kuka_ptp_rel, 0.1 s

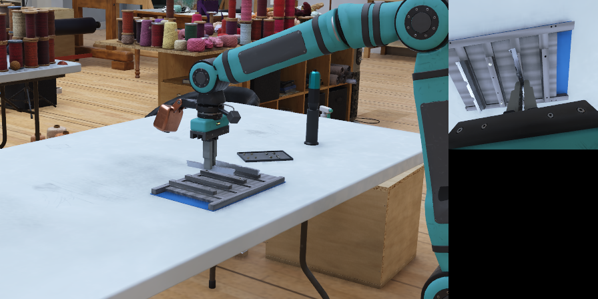R joints -4 7 105 0 68 2, 703 45 71, -2 0 -100, -3 100 0, 5. Base. Camera -322 1526 572, 54 -81 -25, -83 -56 2

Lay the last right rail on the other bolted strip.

PTP_REL {A1 1.12, A2 0.17, A3 0.15, A4 0.00, A5 -0.52, A6 -0.13}
GRIP(0.4)
